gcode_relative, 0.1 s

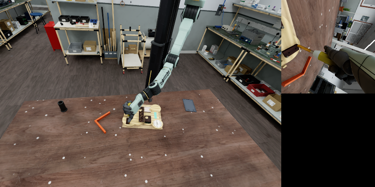R 37 -807 931, -83 -41 -39, 47 -88 -9, 0, tips 80 114 95, 28 41 84, 7 39 70, -16 37 60. Base. Camera 408 -1215 1592, -37 64 -68, 82 57 9

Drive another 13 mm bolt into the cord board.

G91 G1 X-0.8 Y-0.3 Z-1.6
